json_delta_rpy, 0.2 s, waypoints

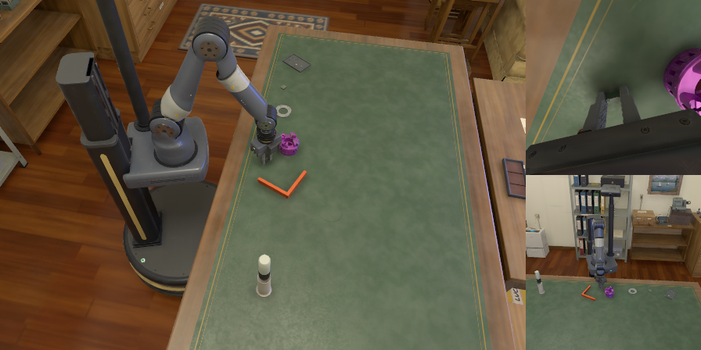R 394 -55 19, 0 0 -100, 86 52 0, 22. Base. Camera 256 -999 1205, 8 59 -80, 99 -13 0

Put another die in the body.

{"arm": {"position": {"x": 1.5, "y": 0.1, "z": 13.6}, "rotation": {"roll": 0.1, "pitch": 0.1, "yaw": 0.0}, "grip": 0.00}}
